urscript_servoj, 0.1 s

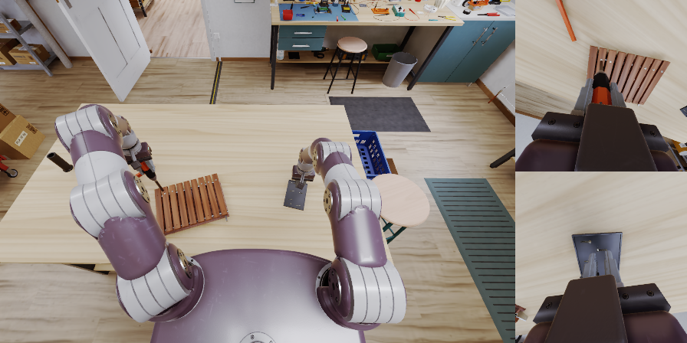R joints 0 80 18 51 0 31 6, 545 -186 805, 0 0 -100, -10 -100 0, 16. L joints 32 50 19 66 0 44 -12, 486 449 997, -1 -1 -100, 33 -94 0, 31. Torso joints 845. Base. Camera 15 4 1709, 55 1 -83, 2 -100 0
servoj([-0.0050, 1.3917, 0.3121, 0.8858, -0.0046, 0.5432, 0.1000]) # right
rq_move(211) # right
servoj([0.5540, 0.8802, 0.3393, 1.1459, -0.0006, 0.7748, -0.2124]) # left
rq_move(172) # left
set_torso([0.845])
set_base([0.000, 0.000, 0.0000])

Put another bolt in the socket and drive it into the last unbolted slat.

servoj([-0.0089, 1.3745, 0.3133, 0.8964, -0.0054, 0.5504, -0.1596]) # right
rq_move(221) # right
servoj([0.5540, 0.8775, 0.3393, 1.1476, -0.0005, 0.7754, -0.2125]) # left
rq_move(255) # left
